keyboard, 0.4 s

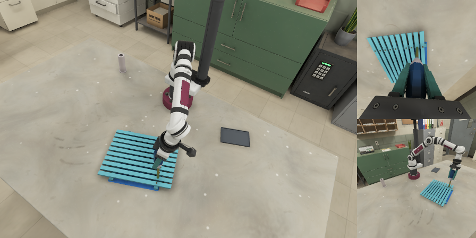R -13 745 430, -23 97 9, -36 0 -93, 34. Camera 902, 7 75 65, 100 -9 0

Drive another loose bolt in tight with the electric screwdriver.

> s1 q7 x34
